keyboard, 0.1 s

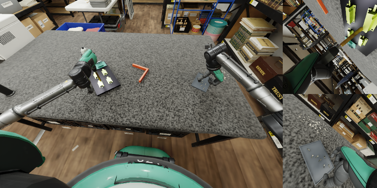R 386 467 393, -17 98 2, 98 17 -10, 40, tips 15 9 116, 15 84 117, 7 44 74, -10 40 66, -21 39 59. L -324 321 463, -76 7 64, -65 -13 -75, 0, tips 34 -64 103, 20 -39 66, 5 -38 66, -10 -34 62, -22 -32 60. Base. Camera 510, -1 83 55, 100 1 0

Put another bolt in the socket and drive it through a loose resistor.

R> x1
